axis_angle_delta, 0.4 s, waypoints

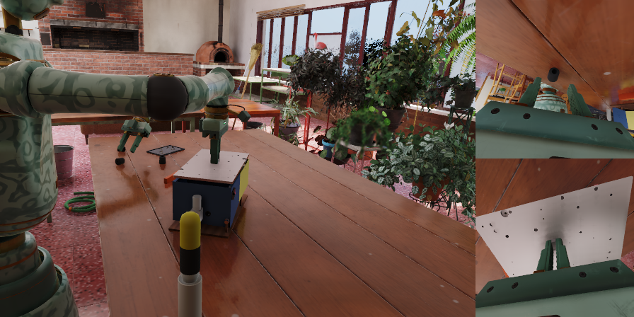R 576 -134 159, 0 1 -100, -56 -83 -1, 8. L 393 407 57, -50 -48 -72, 68 -73 2, 52. Base. Camera 237 -1055 459, 39 87 -29, 92 -39 4

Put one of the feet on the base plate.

right position: 0.0 0.1 0.2; rotation: -0.82 0.19 0.54 0.5; gripper: 0.0
left position: -0.3 -0.1 -0.6; rotation: 0.46 0.65 0.61 0.7
base: 0.0 0.0 0.0
